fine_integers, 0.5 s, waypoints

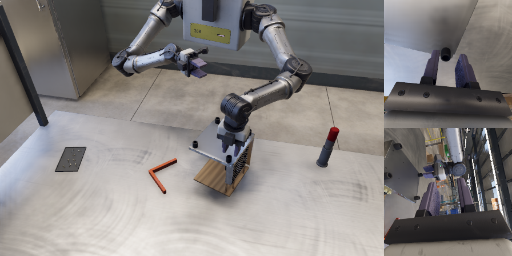R 431 118 379, 41 91 -1, 0 1 100, 33. L 649 338 238, 0 0 -100, 0 100 0, 31. Base. Camera 1382 562 960, -68 -35 -64, -45 89 -1
43109,11766,37906,4295,19943,19826,3266,64943,33821,23757,-2,-31405,47,3070,0,0,0

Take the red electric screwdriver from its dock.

43011,11830,37878,4315,19957,19822,3266,52586,39542,24518,10,-31426,19,5570,-8,-8,0
